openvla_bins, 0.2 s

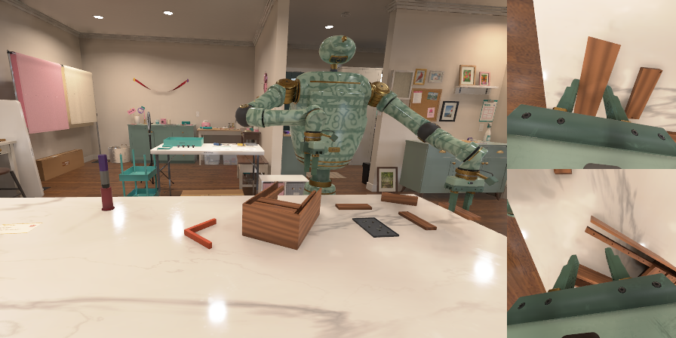R 226 6 1016, -3 97 22, 27 22 -94, 48. L 782 149 972, -3 97 23, -100 -3 -2, 43. Base. Camera 417, 2 -97 -23

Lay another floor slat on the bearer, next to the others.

128 128 128 128 128 128 111 127 126 128 128 130 128 76 128 128 128
